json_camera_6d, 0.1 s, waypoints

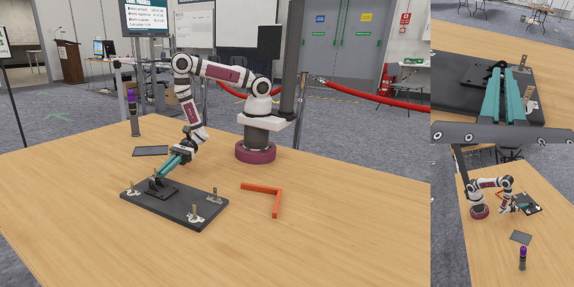R -173 94 873, -47 51 -72, -88 -23 41, 6. Camera 1232, 0 -93 -38
{"arm": {"position": [-0.173, 0.094, 0.873], "rotation": [-0.038, -0.830, -0.557, -0.884, -0.232, 0.405], "gripper": 0.006}}

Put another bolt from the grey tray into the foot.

{"arm": {"position": [-0.172, 0.101, 0.875], "rotation": [-0.048, -0.826, -0.562, -0.883, -0.228, 0.411], "gripper": 0.000}}
